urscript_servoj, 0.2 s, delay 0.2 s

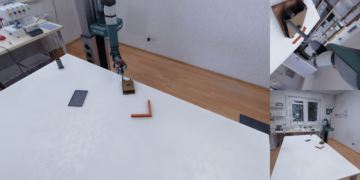R joints 44 57 116 -85 -86, 481 -455 156, 15 -99 -2, 99 15 8, 0, tips 35 64 103, 20 39 66, 5 39 65. Torso joints 641. Base. Camera 942 -1101 780, -31 63 -71, 89 46 2
servoj([0.7721, 1.0032, 2.0204, -1.4867, -1.4957])
rq_move(255)
set_thumb([0.035, 0.064, 0.103])
set_index([0.020, 0.039, 0.066])
set_middle([0.005, 0.039, 0.065])
set_torso([0.641])
set_base([0.000, 0.000, 0.0000])

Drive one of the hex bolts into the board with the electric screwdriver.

servoj([0.7767, 1.0220, 2.0041, -1.4849, -1.5013])
set_thumb([0.034, 0.066, 0.102])
set_index([0.021, 0.047, 0.057])
set_middle([0.006, 0.048, 0.059])
set_base([0.000, 0.000, -0.0002])
